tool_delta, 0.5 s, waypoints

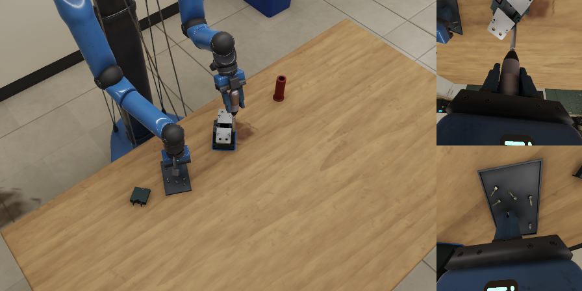R -157 1342 849, -1 100 2, -97 0 -24, 3. L 51 1121 970, 19 88 -43, 91 0 41, 39. Base. Camera 1359, -1 81 58, 100 1 0

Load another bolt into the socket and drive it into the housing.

R500500500500500500497 L504500507500500500462 B500500500
